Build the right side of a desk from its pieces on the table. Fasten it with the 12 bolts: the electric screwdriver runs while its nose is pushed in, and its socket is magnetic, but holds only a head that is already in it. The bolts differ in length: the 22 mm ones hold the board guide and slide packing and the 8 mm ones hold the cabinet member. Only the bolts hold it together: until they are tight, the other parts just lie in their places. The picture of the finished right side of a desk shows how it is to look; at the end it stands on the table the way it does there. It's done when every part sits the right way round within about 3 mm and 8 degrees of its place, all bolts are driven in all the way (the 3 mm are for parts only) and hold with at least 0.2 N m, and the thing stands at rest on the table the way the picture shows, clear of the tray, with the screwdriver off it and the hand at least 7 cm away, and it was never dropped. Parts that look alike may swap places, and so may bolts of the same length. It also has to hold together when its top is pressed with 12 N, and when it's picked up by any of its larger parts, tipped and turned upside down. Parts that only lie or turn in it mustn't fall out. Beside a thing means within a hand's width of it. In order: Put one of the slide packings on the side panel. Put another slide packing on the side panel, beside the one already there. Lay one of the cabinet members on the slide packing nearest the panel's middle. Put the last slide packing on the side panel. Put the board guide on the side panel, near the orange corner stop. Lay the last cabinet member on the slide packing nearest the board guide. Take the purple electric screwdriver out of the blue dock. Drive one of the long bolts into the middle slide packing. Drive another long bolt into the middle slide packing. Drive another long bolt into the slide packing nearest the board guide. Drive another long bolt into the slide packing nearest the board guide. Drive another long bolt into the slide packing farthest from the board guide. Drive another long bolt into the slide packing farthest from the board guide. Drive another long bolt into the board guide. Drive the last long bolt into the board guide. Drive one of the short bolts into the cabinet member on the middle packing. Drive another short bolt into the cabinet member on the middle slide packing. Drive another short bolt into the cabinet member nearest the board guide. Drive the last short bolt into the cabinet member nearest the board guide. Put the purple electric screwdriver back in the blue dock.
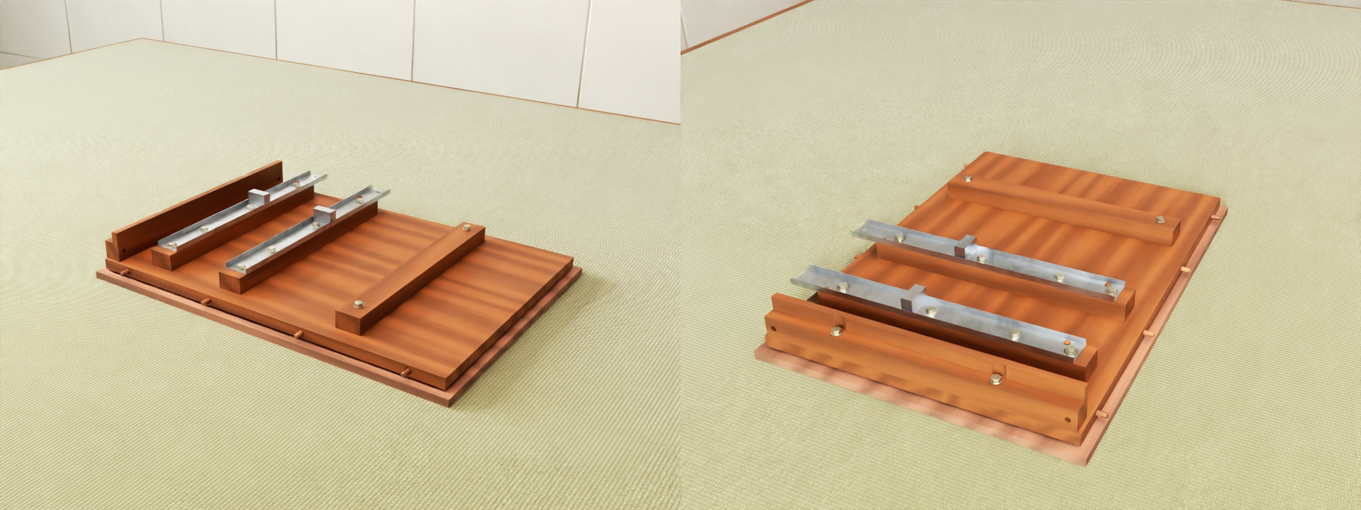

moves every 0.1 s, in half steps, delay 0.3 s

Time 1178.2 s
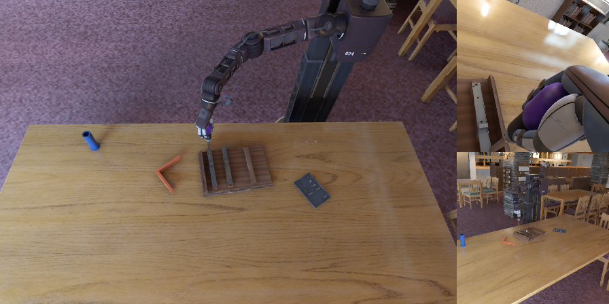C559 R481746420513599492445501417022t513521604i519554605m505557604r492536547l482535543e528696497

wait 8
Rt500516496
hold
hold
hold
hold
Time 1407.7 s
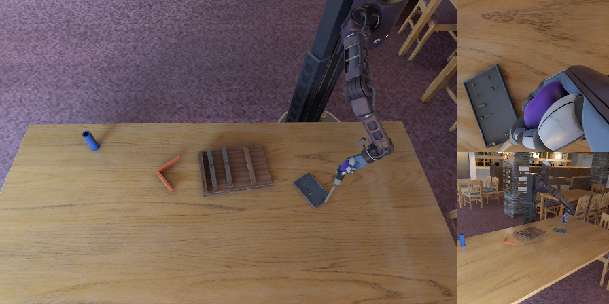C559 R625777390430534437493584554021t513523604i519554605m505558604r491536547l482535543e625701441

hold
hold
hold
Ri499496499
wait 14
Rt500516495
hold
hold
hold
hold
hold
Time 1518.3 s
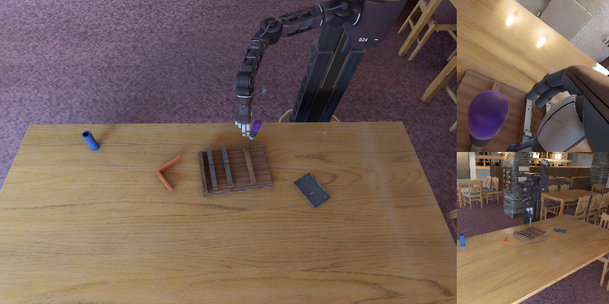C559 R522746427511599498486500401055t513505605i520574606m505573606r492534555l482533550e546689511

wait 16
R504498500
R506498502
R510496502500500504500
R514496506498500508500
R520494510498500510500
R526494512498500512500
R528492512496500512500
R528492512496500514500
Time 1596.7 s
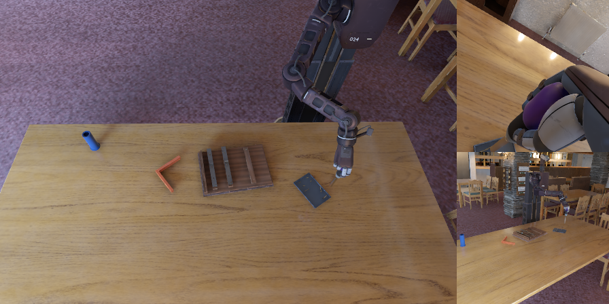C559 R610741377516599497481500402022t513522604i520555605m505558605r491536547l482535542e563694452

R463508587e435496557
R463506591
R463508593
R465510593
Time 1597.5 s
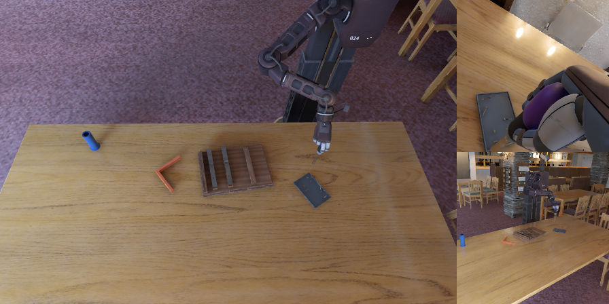C559 R597744407517599496481500402022t513522604i520555605m505558605r491536547l482535542e540694473

R486520530
R494516516
R500508508
Rt500515495
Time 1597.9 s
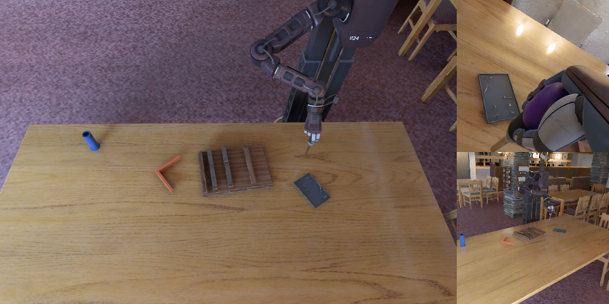C559 R592749418518598497481500402022t513522604i520555605m505558605r491536547l482535542e535693481

hold
hold
Rt501515496
hold
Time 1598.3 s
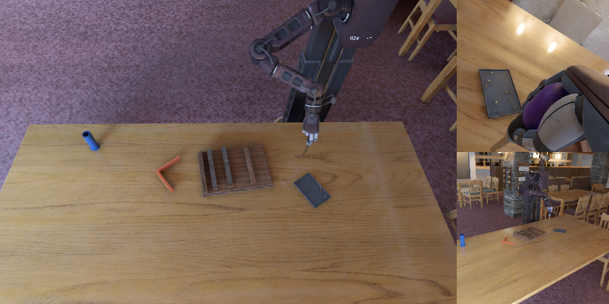C559 R592750418518598497481501402022t513522604i520555605m505558605r491536547l482535542e535693482

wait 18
Rt502515496
hold
hold
hold
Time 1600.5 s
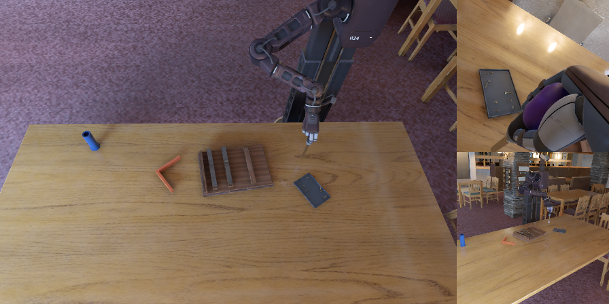C559 R592749418518598497481501402022t513522604i520555605m505558605r491536547l482535542e535693482

hold
hold
Rt500515496
hold
hold
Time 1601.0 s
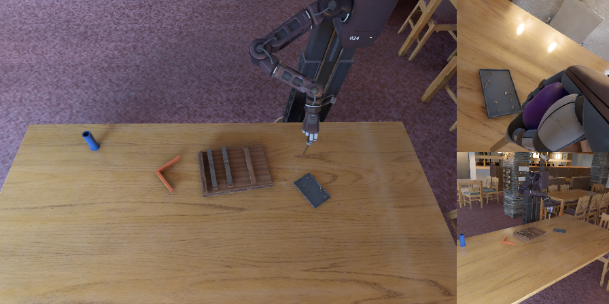C559 R592749418518598497481501402022t514522604i520555605m505557605r491536547l482535542e535693482

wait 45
Ri500494498
hold
hold
Ri499495498
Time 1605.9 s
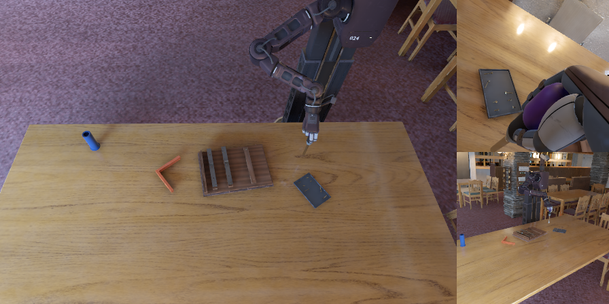C559 R592749418518598497481501402022t513522604i520554605m505557605r491536547l482535542e535693482

hold
hold
hold
hold
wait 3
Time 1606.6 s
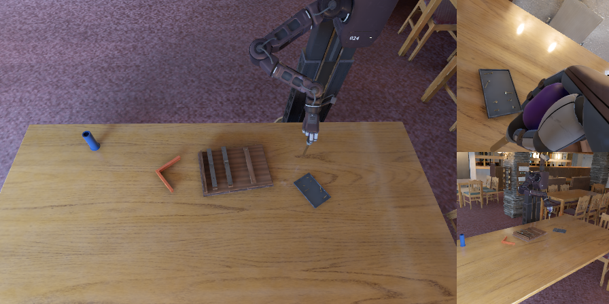C559 R592749418518598497481501402022t513522604i520554604m505557605r491536547l482535542e535693482

Rt501515496
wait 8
Ri499495499
Rt502516496
hold
hold
hold
Rt500515495
hold
hold
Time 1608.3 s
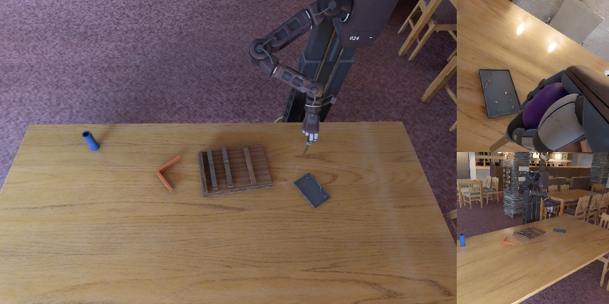C559 R592749418518598497481501402022t514522604i520555605m505558605r491536547l482535542e535693482

R502494500
R502486500
R502478502
R502474502
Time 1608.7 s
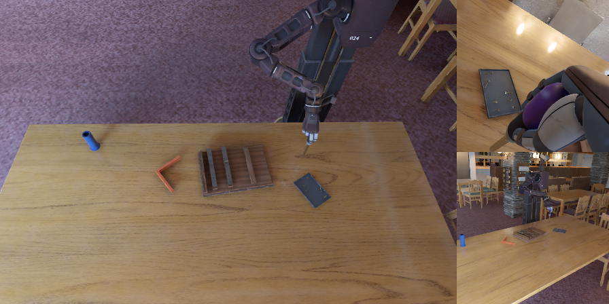C559 R592749418518598497481501402022t514522604i520555605m505558605r491536547l482535542e535693482

R502472502e494484496
R502474502
R502480502
hold
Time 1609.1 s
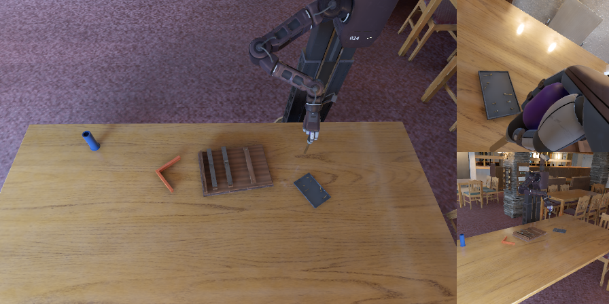C559 R592746418518598497481501402022t514522604i520554605m505558605r491536547l482535542e534691482

hold
hold
hold
Rt500515496
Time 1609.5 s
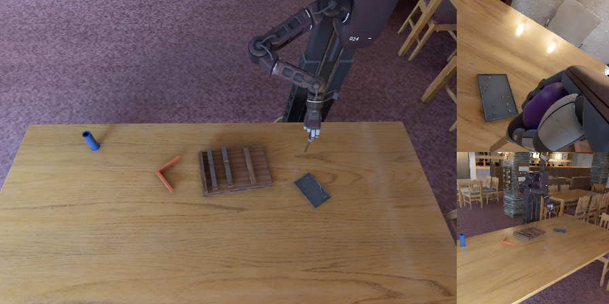C559 R592743418518598497481501402022t514522604i520554605m505558605r491536547l482535542e533690481

hold
R502496500
hold
Rt501515496e496512498
R502496502e496520498
Re494526498
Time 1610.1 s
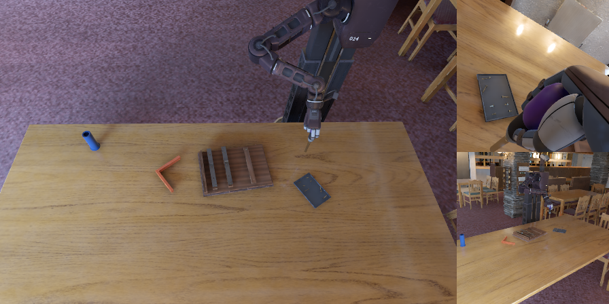C559 R592743418518598497481501402022t513522604i520554605m505558605r491536547l482535542e533690481

Re494524498
Re496524498
Re496524498
hold
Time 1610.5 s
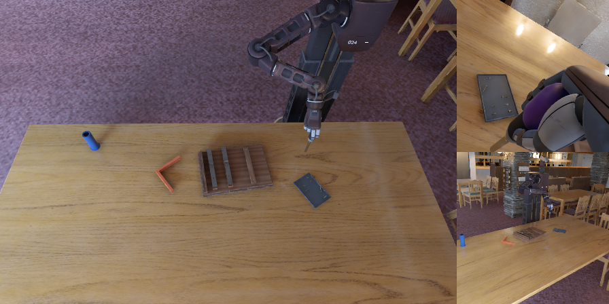C559 R592743418517598497481501402022t513522604i520554605m505558605r491536547l482535542e532694481

R502498502e498522498
hold
R502502502e498520498
hold
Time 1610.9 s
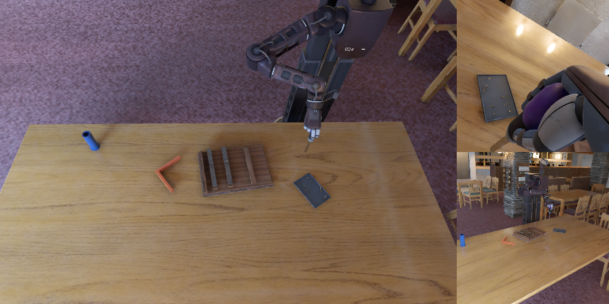C559 R592743418518598497481501402022t513522604i520554605m505558605r491536547l482535542e532698481

hold
hold
hold
hold
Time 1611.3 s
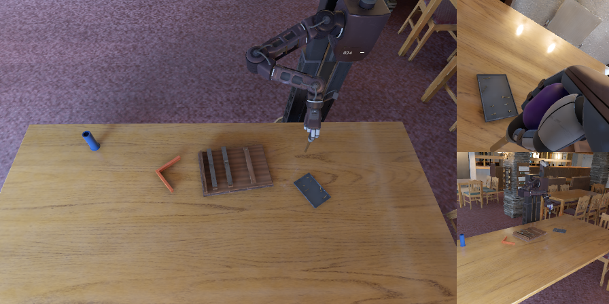C559 R592743418518598497481501402022t513522604i520554605m505558605r491536547l482535542e532701480

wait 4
R504498492502502500500
R502498482504504496500
R503498462508508494500
R501500446510512490500e519500464
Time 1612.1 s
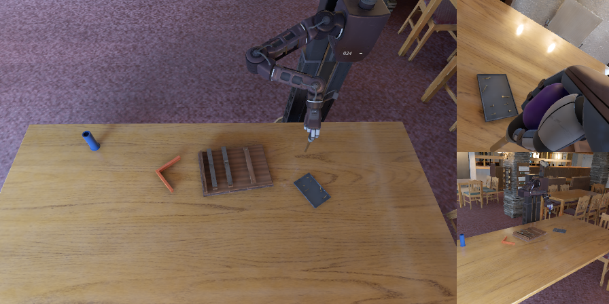C559 R592743418518598497481501402022t513522604i520554605m505558605r491536547l482535542e532701480

R503502426512518492500e529492448
R503502414512522494500e535482439
R503502408508526498500e543474433
R501504408502528502500e547468433
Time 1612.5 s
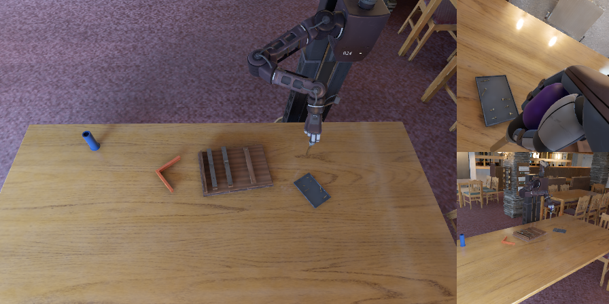C559 R592744410522597502475508404022t513522604i520554605m505558605r491536547l482535542e536701473

R503502416494528508500e549468439
R503504422490526512500
R503516436488522512500e547500457
R505530450488518512500
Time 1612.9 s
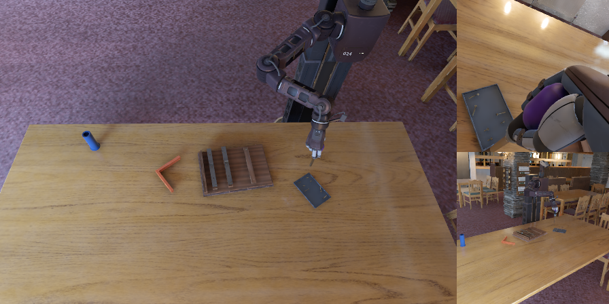C559 R592745392524597503459513410022t513522604i520554605m505558605r491536547l482535542e545696460

R502542468490512508500
R504550484492506506500
R502542496
R504530500498502502500
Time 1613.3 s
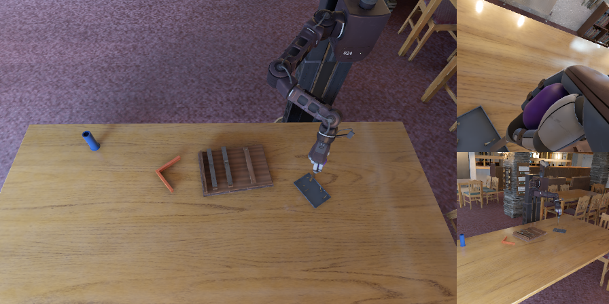C559 R592750379516598493446503416022t513522604i520554605m505558605r491536547l482535542e554698453

R502514502
R502504502
hold
hold
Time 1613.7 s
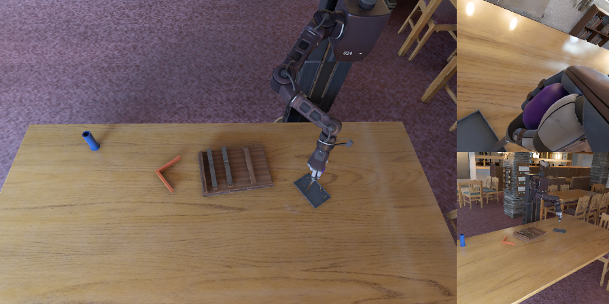C559 R592757378515599491444501417022t513522604i520554605m505558605r491536547l482535542e556701453

hold
hold
Re498484496
Re498474494
Re500470494
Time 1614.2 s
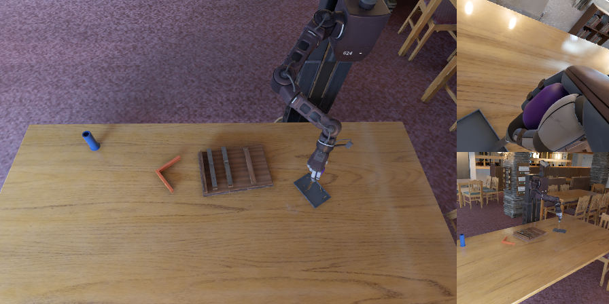C559 R592757378515599491444501417022t513522604i520554605m505558605r491536547l482535542e556701453

hold
hold
hold
hold
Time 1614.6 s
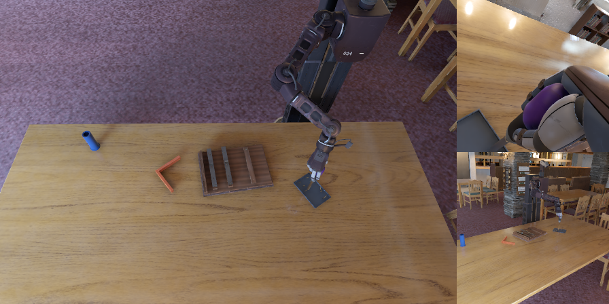C559 R592757378515599491444501417022t513522604i520554605m505558605r491536547l482535542e556697451

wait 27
Rm499490496
hold
Ri499494498
hold
hold
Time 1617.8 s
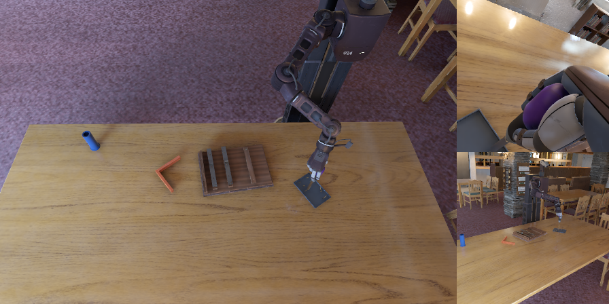C559 R592757378515599491444501417022t513522604i520554605m505557605r491536547l482535542e556697451

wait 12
R502498504
R504498504
R506500506
R510502508
R510504508
R508504506
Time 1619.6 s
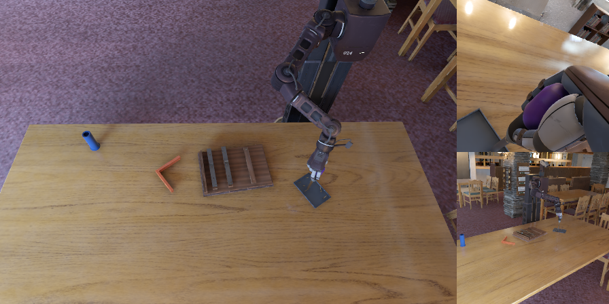C559 R593758378515599491444501417021t513522604i520554605m505557605r491536547l482535542e556697451

R504502504
R502502504t500515495
R502502504
Rt500515496
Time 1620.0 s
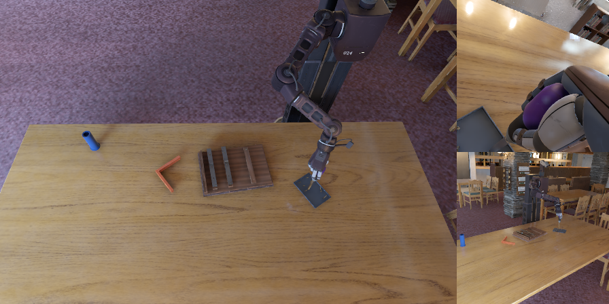C559 R594759379515599491444501417021t513522604i520554605m505557605r491536547l482535542e556698451

R502500502
R502500502
R502500502
R502500502
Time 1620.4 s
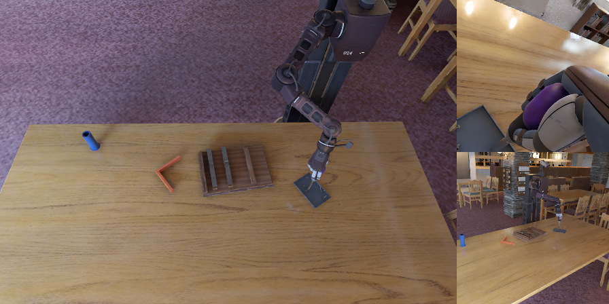C559 R594760379515599491444501417021t513522604i520554605m505557605r491536547l482535542e556698451

R502500502
R502500502
R502500502
R502496502
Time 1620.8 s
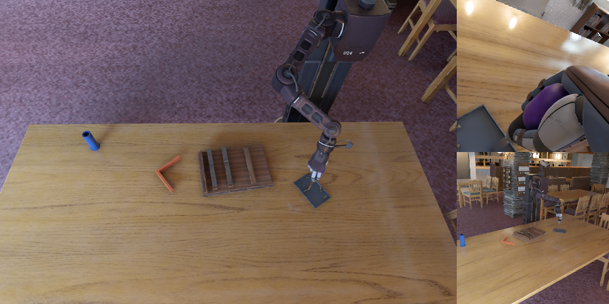C559 R594760379515599491444501417021t513522604i520554605m505557605r491536547l482535542e556699451

Rm501491497
hold
hold
hold
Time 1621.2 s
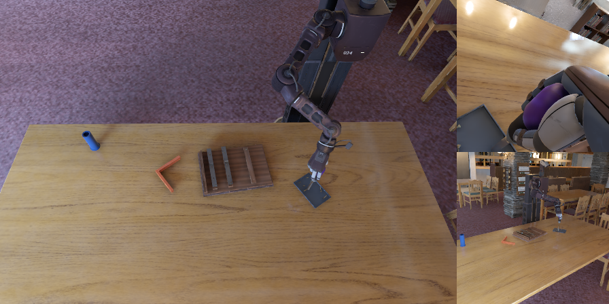C559 R594760379515599491444501417021t513521604i520554605m505557604r491536547l482535542e556699451

hold
hold
hold
hold
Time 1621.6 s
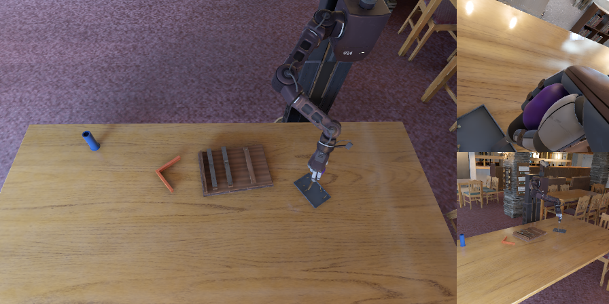C559 R594760379515599491444501417022t513521604i520554605m506557605r491536547l482535542e556699451

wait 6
Rt502516495i498495498
R500496502500498500500
R502498498500486500500
R506498494500472500500t501515496
R508498492500462500500
R506496490500458500500
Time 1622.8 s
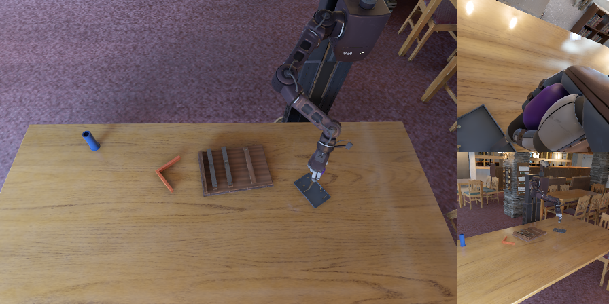C559 R594760379515599491445501416022t513522604i519554604m506558605r491536547l482535542e556699452

R504496492498458500500t500515496
R506496492498458500500
R506496492498458500500
R506496490500458500500
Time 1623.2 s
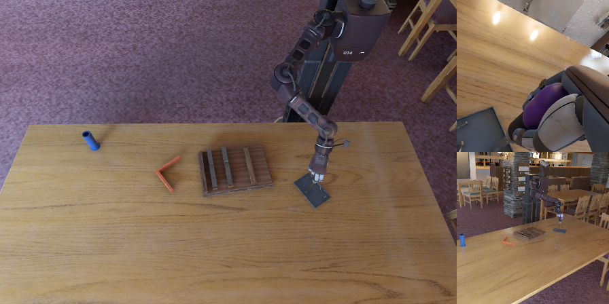C559 R595760377516599496468501405022t514522604i519554604m506557605r491536547l482535542e554698453

R506498490500458500500e504488496
R506498490500458500500i500495499m499491496
R506498490500458500500
R506498492498458500500
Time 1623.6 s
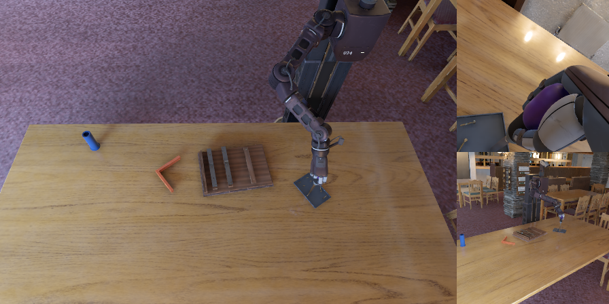C559 R596760375517599500496501400022t513522604i519554604m506557605r491536547l482535542e554697453

R506498492498458500500
R504496490500456500500
R506498490500456500500
R506498488500458500500
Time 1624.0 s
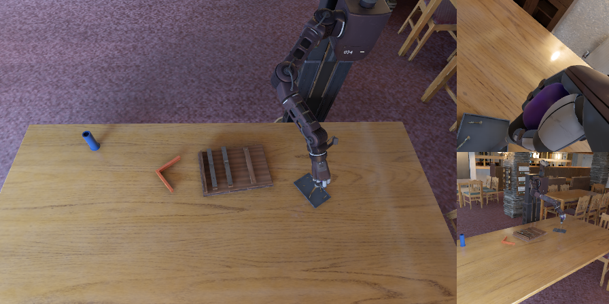C559 R597760373516599505527500404022t513522604i520554605m505557604r491536547l482535542e556697451

R504498490498462500500
R502498490498468502500
R496498486498480502500
R492498484
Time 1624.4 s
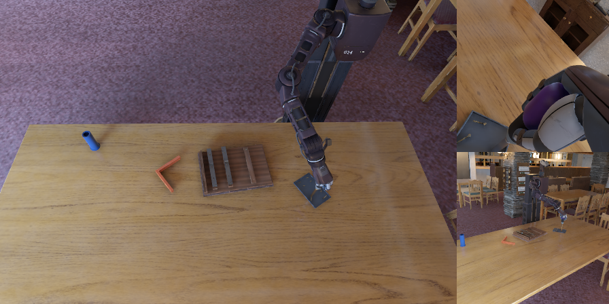C559 R597760370515598510553501415022t513522604i520554605m505557604r491536547l482535542e563702448

R488498480500498500500
R488500480
R496498480e564500475
R506498486t499515496m500491497
